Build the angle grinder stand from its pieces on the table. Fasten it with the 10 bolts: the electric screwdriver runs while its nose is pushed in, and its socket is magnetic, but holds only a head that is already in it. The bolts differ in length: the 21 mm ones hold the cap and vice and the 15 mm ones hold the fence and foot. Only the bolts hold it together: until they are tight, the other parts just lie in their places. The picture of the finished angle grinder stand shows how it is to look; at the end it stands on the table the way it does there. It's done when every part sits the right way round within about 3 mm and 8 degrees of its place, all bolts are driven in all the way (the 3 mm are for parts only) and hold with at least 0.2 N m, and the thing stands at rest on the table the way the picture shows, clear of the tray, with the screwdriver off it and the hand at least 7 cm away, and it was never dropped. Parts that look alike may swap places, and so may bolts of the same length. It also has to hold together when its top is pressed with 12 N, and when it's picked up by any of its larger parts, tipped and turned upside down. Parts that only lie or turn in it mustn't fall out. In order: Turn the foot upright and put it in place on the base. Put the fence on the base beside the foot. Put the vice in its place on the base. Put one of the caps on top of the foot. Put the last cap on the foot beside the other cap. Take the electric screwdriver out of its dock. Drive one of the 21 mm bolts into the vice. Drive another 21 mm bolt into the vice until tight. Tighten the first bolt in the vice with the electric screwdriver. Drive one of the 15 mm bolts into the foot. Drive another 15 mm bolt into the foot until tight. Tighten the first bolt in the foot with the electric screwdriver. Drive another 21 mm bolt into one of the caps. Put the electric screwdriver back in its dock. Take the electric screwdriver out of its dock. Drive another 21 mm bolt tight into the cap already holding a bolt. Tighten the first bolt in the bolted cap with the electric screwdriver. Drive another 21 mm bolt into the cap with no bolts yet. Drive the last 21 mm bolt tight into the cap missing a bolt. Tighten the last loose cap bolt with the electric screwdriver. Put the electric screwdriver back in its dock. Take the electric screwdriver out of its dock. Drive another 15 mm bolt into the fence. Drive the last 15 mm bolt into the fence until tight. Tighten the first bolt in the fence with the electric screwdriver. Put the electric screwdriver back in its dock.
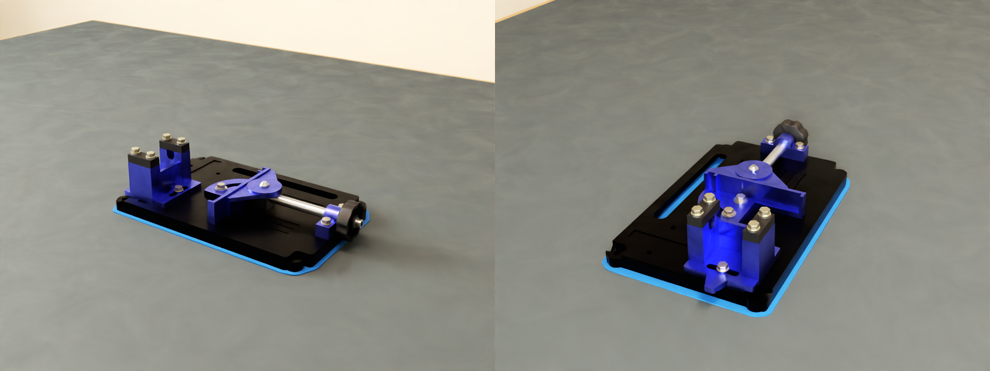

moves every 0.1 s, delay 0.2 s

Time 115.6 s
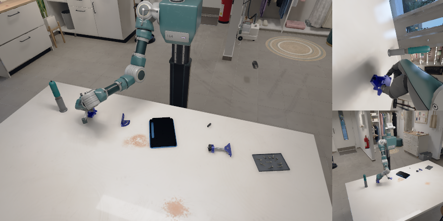C541 R389707485511582556402499520012t515528624i516566625m507544563r490541557l479540552e458666520

R502497503496500501500r500501499
R503494507489500502500r500501499
R503492511483500504500r500501499l500501500
R504492512481500504500
R504495512482500504500
R503496512482500504500e513512525
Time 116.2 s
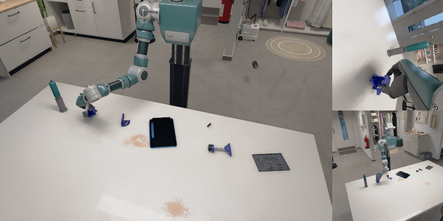C541 R389705488507592539402499520012t515528624i516566625m507545563r490543556l478542551e464671527

R502498513482500504500e508512531
R502499513482500504500e504512536
R503501513482500504500e503511539
R504502512482500504500e503509540
R504502512482500504500e504507542
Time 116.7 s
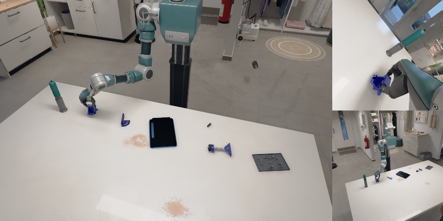C541 R390705493501600508402499520012t515528624i516566625m507545563r490543556l478542551e469678544

R503502512482500504500e504504543
R503503513482500503500e504502545
R503505513481500503500e504500546
R503506513481500504500t502513496e505498547
R503506512482500504500e505495546
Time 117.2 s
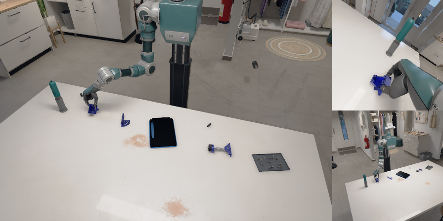C541 R391706497495597477402499520012t515528624i516566625m507545563r490543556l478542551e471679566

R503507511482500504500i501487496e504493544
R503508510482500503500e504491542
R503508509484500503500e503491535
R503507507489500502500e502492526
R503507506494500501500e499494518
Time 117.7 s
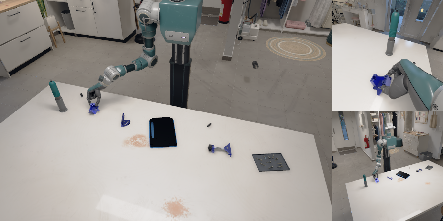C541 R392709502489585448402499520012t515528624i515566625m507545563r490543556l478542551e473676587

R503507505e497495513
R502506504
hold
Rt500514497
hold
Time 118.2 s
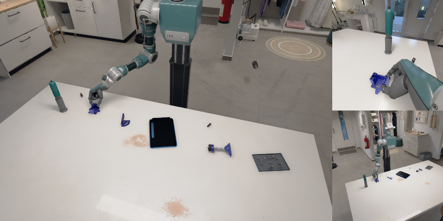C541 R393712504488582444402500520012t516528624i515566625m507545563r490543556l478542551e473674593

hold
Rt501514496
hold
R501500500e494498505
R501502501e491497508
R501503502e490496509
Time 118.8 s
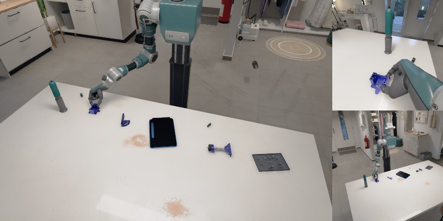C541 R393712504488582444402500520012t515528624i515566625m507545563r490543556l478542551e473674593

R501503502e492496508
R501502501e492496507
R501502501e491496507
R501502501e490496507
R501503500500500500500e491497506
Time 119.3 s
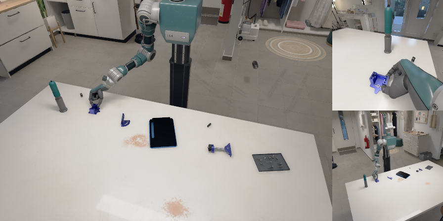C541 R393713505488582444402500520012t515528624i515566625m507545563r490543556l478542551e469672597

R501499500t500513496e501501499
hold
hold
hold
hold
